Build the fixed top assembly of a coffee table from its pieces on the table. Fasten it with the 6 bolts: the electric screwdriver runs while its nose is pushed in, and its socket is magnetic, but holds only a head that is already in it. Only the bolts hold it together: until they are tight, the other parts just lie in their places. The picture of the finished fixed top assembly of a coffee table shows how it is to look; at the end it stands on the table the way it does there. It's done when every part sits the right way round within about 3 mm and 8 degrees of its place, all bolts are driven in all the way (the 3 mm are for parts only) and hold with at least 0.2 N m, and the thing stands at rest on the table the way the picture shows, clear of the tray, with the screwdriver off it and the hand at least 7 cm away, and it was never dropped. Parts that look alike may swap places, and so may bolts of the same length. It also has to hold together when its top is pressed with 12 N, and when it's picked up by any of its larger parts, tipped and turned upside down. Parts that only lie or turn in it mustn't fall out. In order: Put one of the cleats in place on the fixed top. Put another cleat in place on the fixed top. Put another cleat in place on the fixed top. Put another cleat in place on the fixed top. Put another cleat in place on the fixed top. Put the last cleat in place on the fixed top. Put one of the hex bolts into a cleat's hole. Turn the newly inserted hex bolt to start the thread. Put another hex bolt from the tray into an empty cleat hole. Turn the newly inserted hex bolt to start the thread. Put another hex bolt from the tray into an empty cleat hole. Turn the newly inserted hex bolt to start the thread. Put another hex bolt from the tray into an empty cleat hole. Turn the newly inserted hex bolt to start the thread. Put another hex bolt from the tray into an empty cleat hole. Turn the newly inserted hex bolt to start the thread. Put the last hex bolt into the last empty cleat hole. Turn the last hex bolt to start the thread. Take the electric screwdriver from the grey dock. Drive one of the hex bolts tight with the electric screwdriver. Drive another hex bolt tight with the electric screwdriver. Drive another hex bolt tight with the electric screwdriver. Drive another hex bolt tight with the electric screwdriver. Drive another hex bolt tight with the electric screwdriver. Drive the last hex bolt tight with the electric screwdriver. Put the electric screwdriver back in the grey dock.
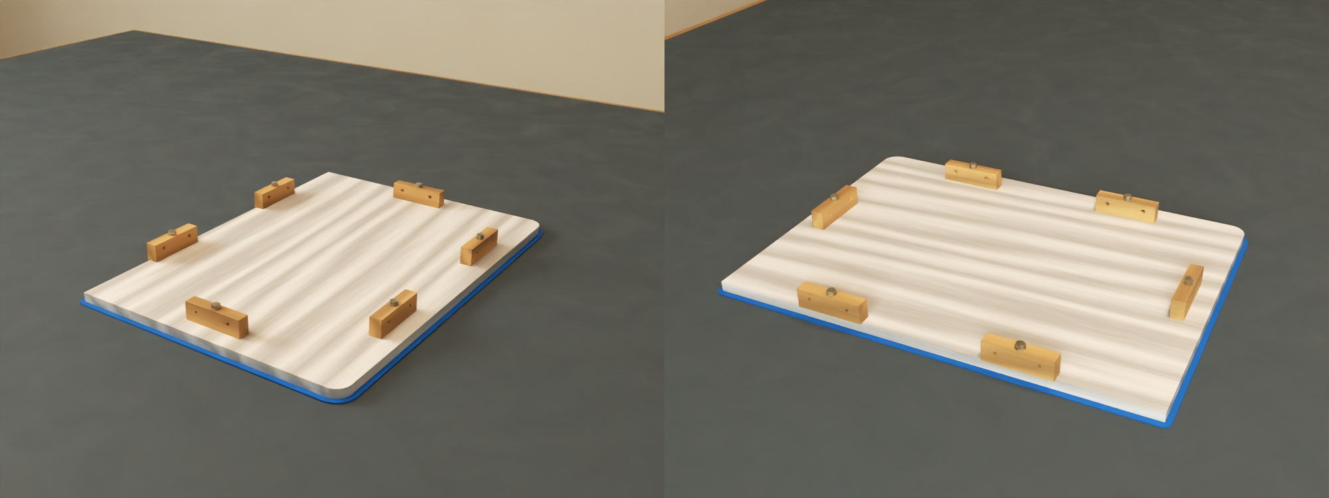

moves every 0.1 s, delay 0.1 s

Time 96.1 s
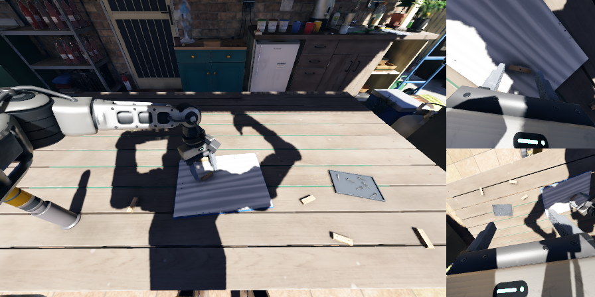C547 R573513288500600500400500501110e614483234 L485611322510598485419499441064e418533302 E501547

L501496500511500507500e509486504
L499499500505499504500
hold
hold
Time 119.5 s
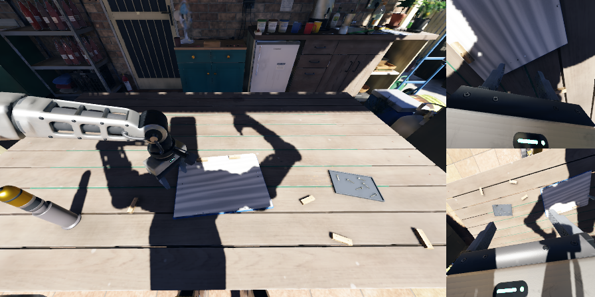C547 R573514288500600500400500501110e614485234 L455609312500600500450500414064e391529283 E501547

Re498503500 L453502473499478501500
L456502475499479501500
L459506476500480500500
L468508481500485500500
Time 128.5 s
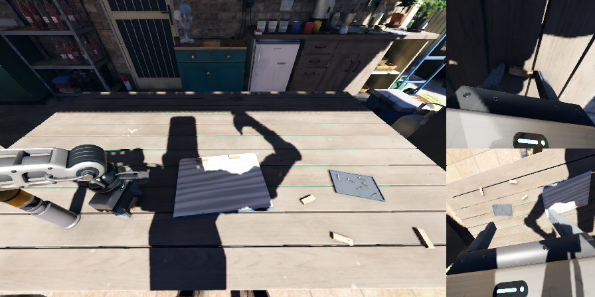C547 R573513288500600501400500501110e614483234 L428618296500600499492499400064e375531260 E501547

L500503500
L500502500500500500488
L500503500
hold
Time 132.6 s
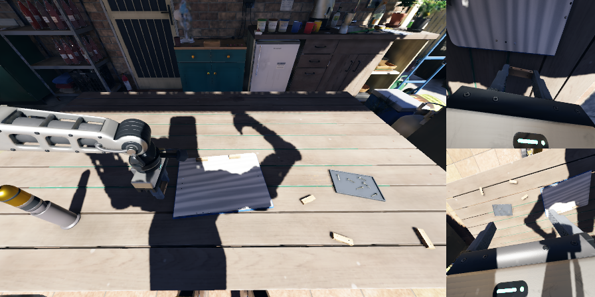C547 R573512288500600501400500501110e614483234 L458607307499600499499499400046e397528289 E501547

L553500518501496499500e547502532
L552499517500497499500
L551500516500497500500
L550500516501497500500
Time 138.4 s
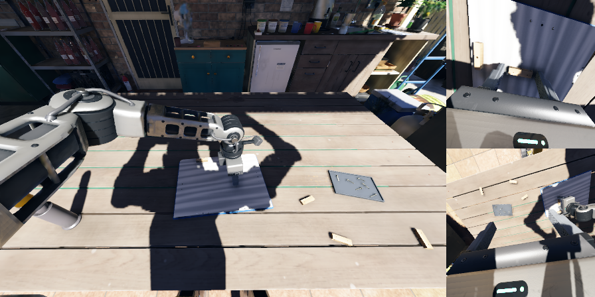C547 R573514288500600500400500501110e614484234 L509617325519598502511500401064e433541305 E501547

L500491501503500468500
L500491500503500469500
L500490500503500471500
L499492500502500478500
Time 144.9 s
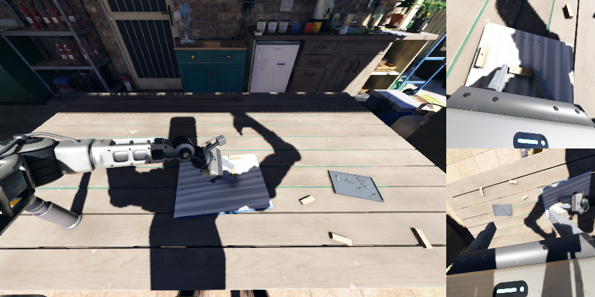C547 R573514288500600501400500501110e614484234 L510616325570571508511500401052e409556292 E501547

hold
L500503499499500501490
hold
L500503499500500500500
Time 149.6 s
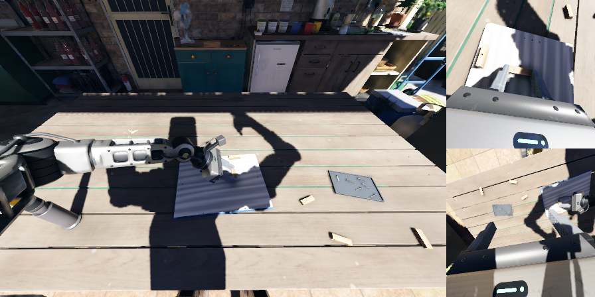C547 R573514288500600501400500501110e614484234 L510616325570571508511500401046e408556292 E501547

L498481500502501503500
L495482499506503508500e498478507
L492488498511506513500
L489495497515508519500
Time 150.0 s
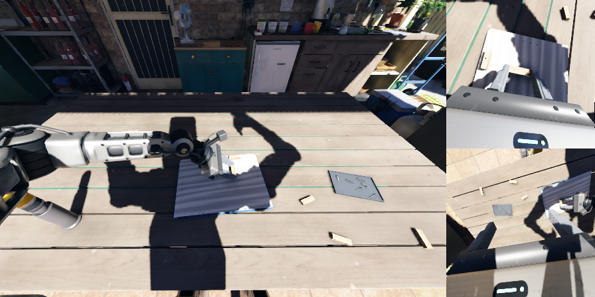C547 R573514288500600500400500501110e614484234 L507609324562577511506510401046e408547294 E501547

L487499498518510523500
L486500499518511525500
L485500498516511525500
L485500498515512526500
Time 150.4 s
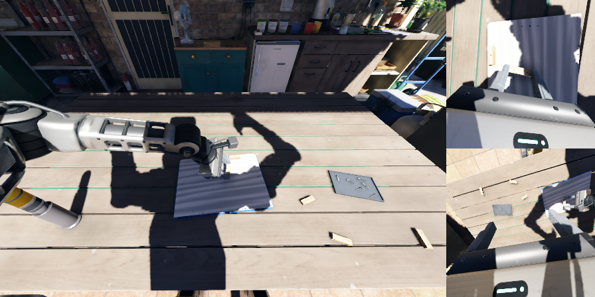C547 R573514288500600500400500501110e614484234 L502608323538589524485531406046e414539299 E501547

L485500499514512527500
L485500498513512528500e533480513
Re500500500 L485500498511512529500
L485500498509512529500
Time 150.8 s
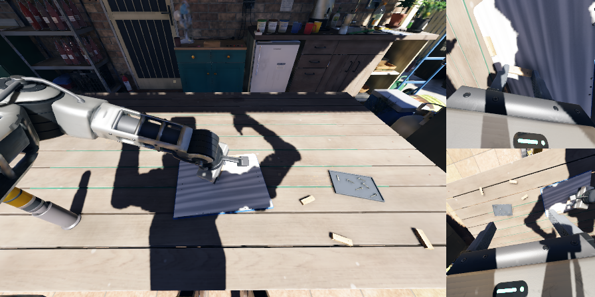C547 R573512288500600500400500501110e614483234 L494607322502592540450535421047e427529304 E501547

L486499498508512529500
L485501497507511530500
L486502498506510529500
L487508498504509527500
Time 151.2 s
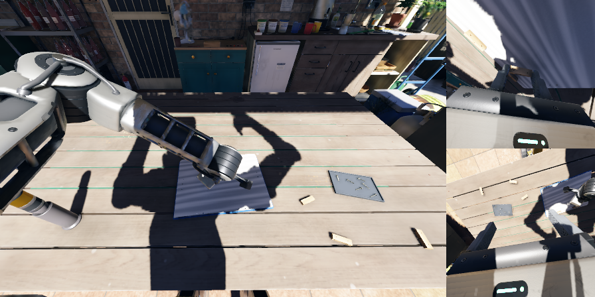C547 R573514288500600500400500501110e614484234 L488608322471580552426515435046e444527306 E501547

L490511498503506521500
L494512499502504513500
L497511499501502506500
L499510500
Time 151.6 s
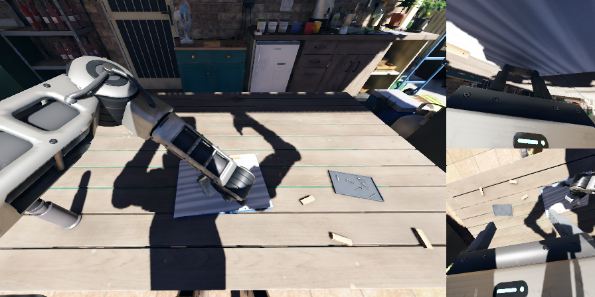C547 R573514288500600500400500501110e614484234 L485613321458571557420500441046e454530306 E501547

L500508500
L500505500
L500503500
hold
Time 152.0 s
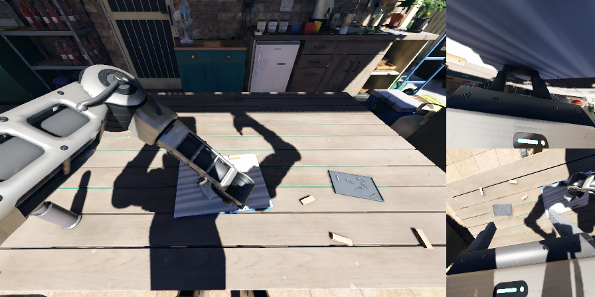C547 R573514288500600500400500501110e614484234 L485616321458570557420500441046e454532306 E501547

hold
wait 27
L500500500499500500518
hold
hold
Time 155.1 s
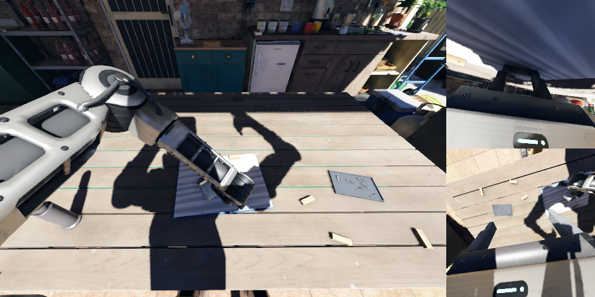C547 R573514288500600500400500501110e614484234 L485616321458571556420499441064e454532306 E501547

hold
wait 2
L499499500498500498500
L499497501492500494500
L498495503486500490500
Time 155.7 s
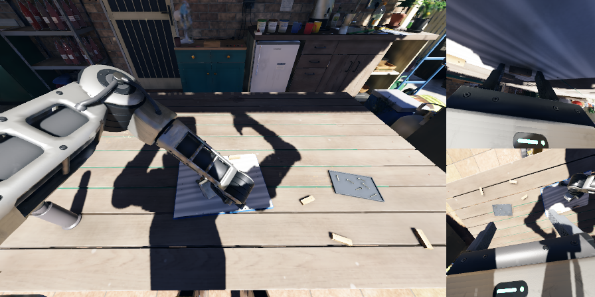C547 R573514288500600500400500501110e614484234 L484615321461576552420500440064e450530306 E501547

L498493504483500488500
L498492504482500487500
L498493503487500490500
L498496502493500494500
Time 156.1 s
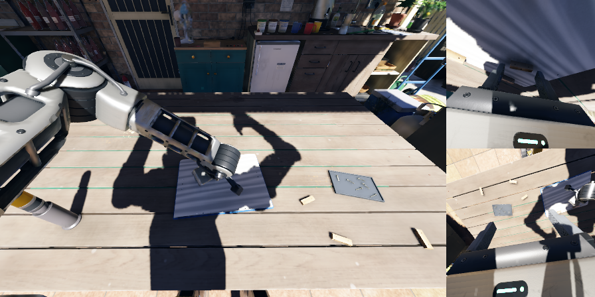C547 R573514288500600501400500501110e614484234 L484612323474590534420500440064e435526306 E501547

hold
L500499500499500499500
L501500500
hold
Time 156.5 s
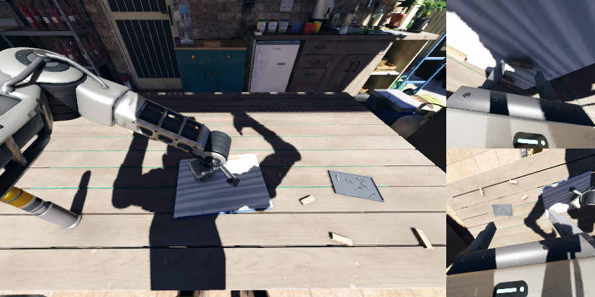C547 R573514288500600501400500501110e614484234 L484612323478593530420500441064e433526305 E501547

hold
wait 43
L500504500
L499509500
L499511500
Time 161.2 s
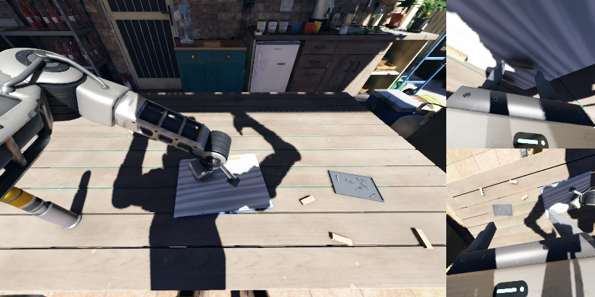C547 R573514288500600500400500501110e614484234 L483614323478593530420500441064e433527306 E501547

L499509500500499501500
L500506500
L500504500500500500488
L500503500
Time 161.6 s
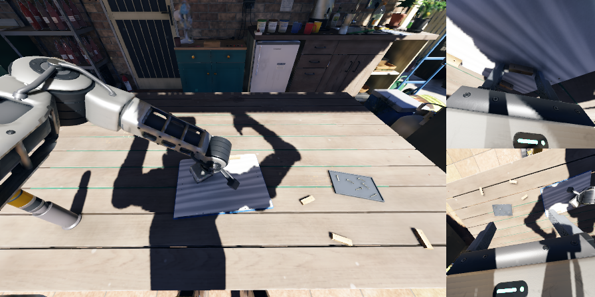C547 R573514288500600500400500501110e614484234 L483617323477593530420500440053e434529306 E501547

L499503500
L500502500500500500494
hold
hold
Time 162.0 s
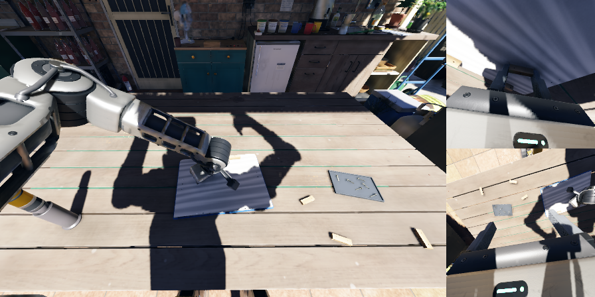C547 R573514288500600501400500501110e614484234 L483617323477593530420500440047e434529306 E501547

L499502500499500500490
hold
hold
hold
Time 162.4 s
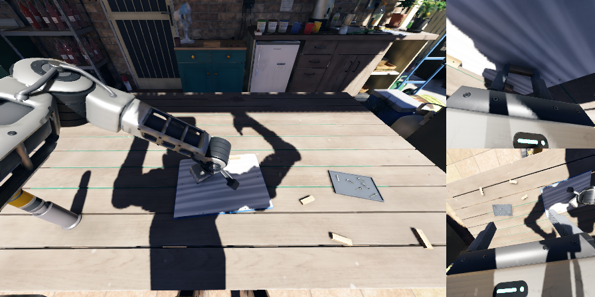C547 R573514288500600501400500501110e614484234 L483617323477593530420500440046e434529306 E501547

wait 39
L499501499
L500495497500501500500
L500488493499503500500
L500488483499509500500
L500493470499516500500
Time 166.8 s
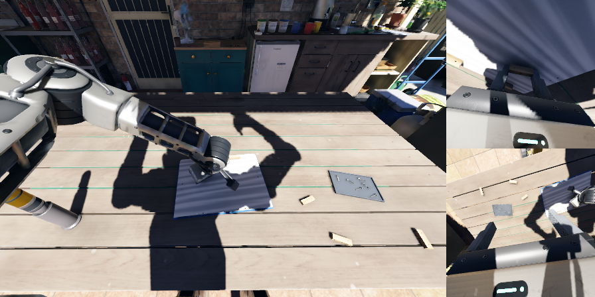C547 R573514288500600500400500501110e614484234 L483613319480593530416499446046e432526305 E501547

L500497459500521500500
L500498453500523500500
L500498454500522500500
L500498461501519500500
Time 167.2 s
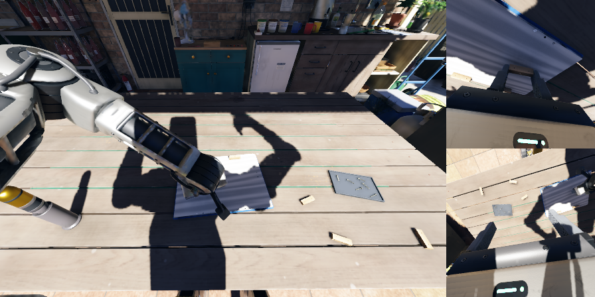C547 R573514288500600500400500501110e614484234 L483612303489593535404500472047e431525305 E501547

L501501473501513500500
L501505485500507501500
L501506494
L500505498
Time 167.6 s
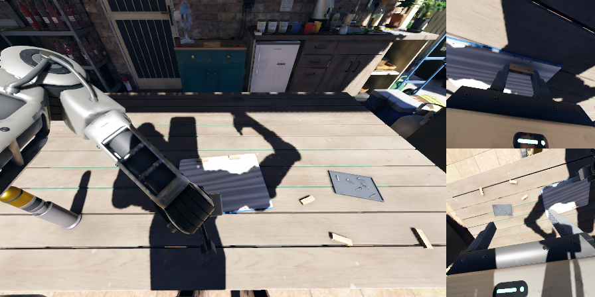C547 R573514288500600500400500501110e614484234 L484613293495593537401499489046e434526306 E501547

L500503500
hold
hold
hold
hold
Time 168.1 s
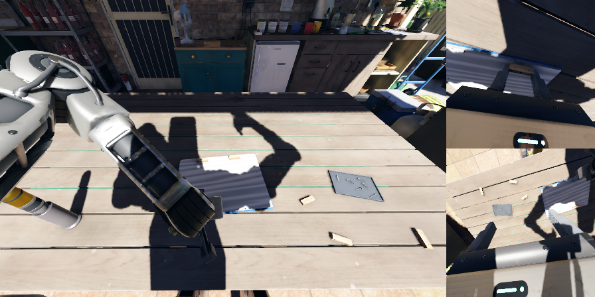C547 R573514288500600500400500501110e614484234 L484614292495593537401499489046e434527306 E501547

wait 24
L500501500501500500500
L500501499504500500500
L500501498506500499500
L501502499
L501503501
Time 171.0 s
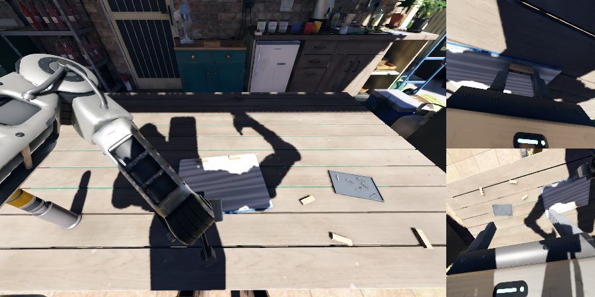C547 R573514288500600500400500501110e614484234 L484614292496590542401501489046e436529306 E501547

L500503501
L500503500
L500502500
L500502500
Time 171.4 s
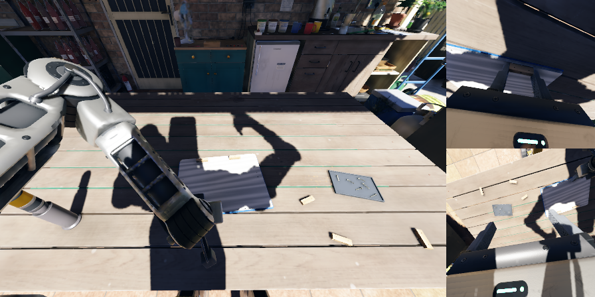C547 R573514288500600500400500501110e614484234 L484616292496590543401501489046e437530306 E501547

L500502500
L500502500
L500502500
L500502500
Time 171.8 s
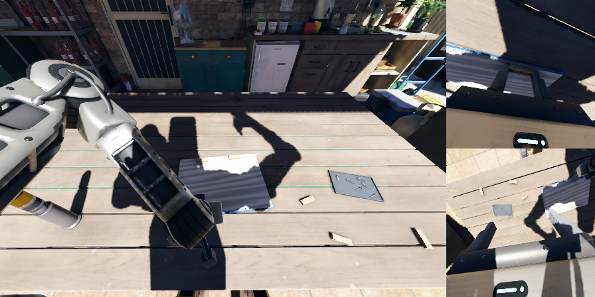C547 R573514288500600501400500501110e614484234 L484616292496590543401501488046e437530306 E501547

hold
hold
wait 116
L500502500500500500514
L500502500500500500512
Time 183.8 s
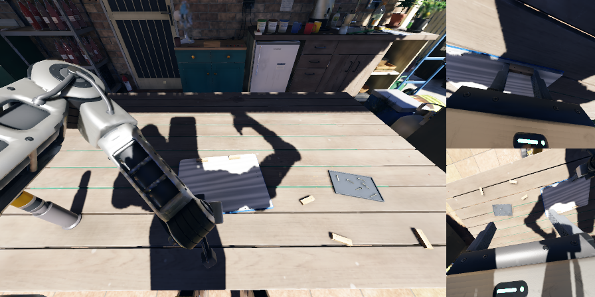C547 R573514288500600500400500501110e614484234 L484617292495590543401500488060e437530306 E501547

hold
L500501500
hold
L500496500
L499490500
L493480503498497499500
